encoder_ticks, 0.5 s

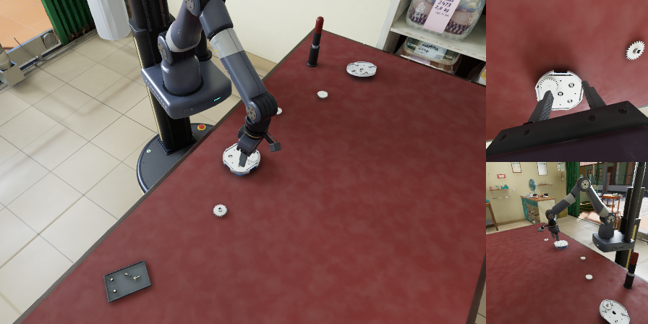R joints -2 44 78 -7 65 -21, 534 -5 81, -12 -11 -99, 44 -90 4, 58. Torso joints 430. Base. Camera 1134 -415 966, -52 34 -78, 55 84 0
2024,2553,2935,1974,2788,1812,58,430,0,0,2048

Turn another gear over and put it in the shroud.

2039,2733,2675,1777,3025,1639,58,430,0,0,2048
